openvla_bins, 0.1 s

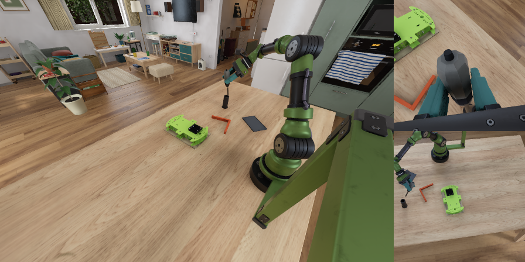R 178 -316 799, -72 46 53, -18 -85 49, 36. Camera 553, 0 -74 -67

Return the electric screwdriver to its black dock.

132 121 132 122 136 148 0
